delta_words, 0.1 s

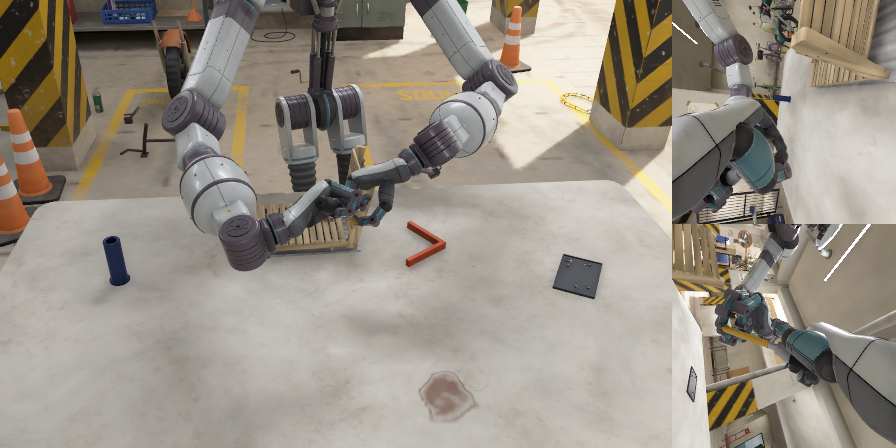R 64 694 1100, 97 23 -9, 22 -65 72, 0, tips 86 117 98, 31 59 101, 7 49 87. L 47 783 1207, -33 70 -64, 92 10 -38, 0, tips 25 -50 133, 28 -66 135, 9 -55 84. Base. Camera 966, 0 54 84, 100 0 0

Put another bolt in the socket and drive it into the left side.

R away 1 tipaway 0t498501501i500500496m501502494 L up 2 near 1 tipaway 6 tipright 3t500496498i500502500m500500500 B500500500
